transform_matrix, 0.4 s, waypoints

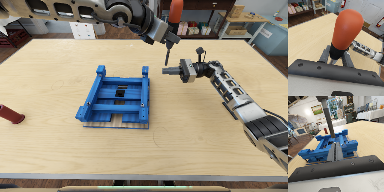R 513 -94 131, 1 100 -5, 100 -1 0, 2. L 517 -98 278, 42 -76 -50, -87 -49 0, 36. Base. Head 0 52. Camera 115 0 458, 61 0 -79, 0 -100 0
right matrix: 0.000 1.000 0.009 0.513 0.047 -0.009 0.999 -0.094 0.999 0.001 -0.047 0.131; gripper: 0.002
left matrix: 0.245 -0.874 0.421 0.517 -0.432 -0.487 -0.759 -0.098 0.868 0.004 -0.497 0.278; gripper: 0.036
base: 0.000 0.000 0.000
head: 0.001 0.909

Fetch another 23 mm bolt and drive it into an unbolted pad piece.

right matrix: -0.001 1.000 0.009 0.513 0.047 -0.009 0.999 -0.094 0.999 0.001 -0.047 0.131; gripper: 0.000
left matrix: 0.243 -0.873 0.423 0.516 -0.431 -0.487 -0.759 -0.092 0.869 0.002 -0.495 0.266; gripper: 0.026
